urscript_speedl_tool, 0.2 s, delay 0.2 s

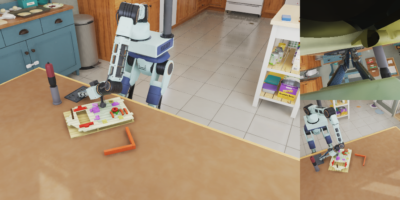R -372 751 1227, -71 47 53, -60 1 -80, 7. Base. Camera 773, 0 54 84, 100 0 0

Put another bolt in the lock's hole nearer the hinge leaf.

speedl(in_tool([-0.055, 0.005, -0.062, -0.05, 0.21, 0.22]), a=5)
rq_move(242)
set_base([0.000, 0.000, 0.00])
